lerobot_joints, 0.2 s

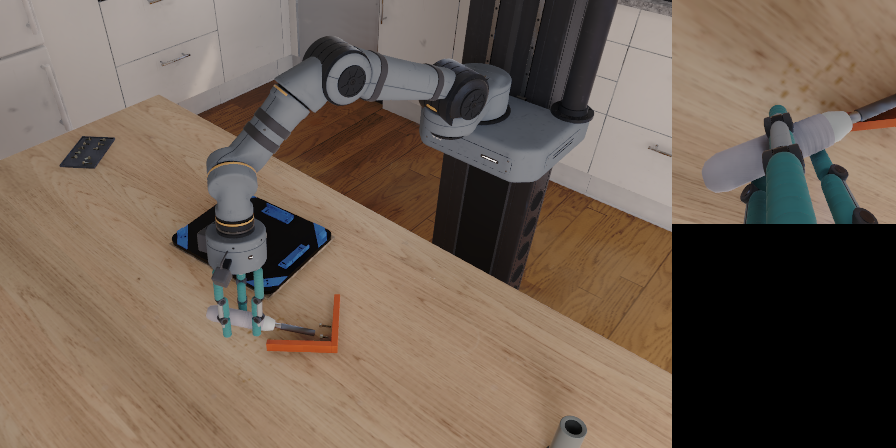R joints -12 26 60 71 1 49 66, 713 -46 815, 16 12 -98, -97 22 -13, 45. Torso joints 739. Base. Camera 1122 573 1651, -56 -52 -64, -68 73 0
{"j1.pos": -12.0, "j2.pos": 26.1, "j3.pos": 59.7, "j4.pos": 71.3, "j5.pos": 0.5, "j6.pos": 49.3, "j7.pos": 65.8, "grip.pos": 35, "t1.pos": 738.5, "forward.pos": 0.0, "left.pos": 0.0, "turn_left.pos": 0.0}

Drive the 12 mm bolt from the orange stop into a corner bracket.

{"j1.pos": -12.1, "j2.pos": 26.2, "j3.pos": 59.6, "j4.pos": 71.5, "j5.pos": 0.5, "j6.pos": 49.2, "j7.pos": 66.0, "grip.pos": 24, "t1.pos": 738.6, "forward.pos": 0.0, "left.pos": 0.0, "turn_left.pos": 0.0}
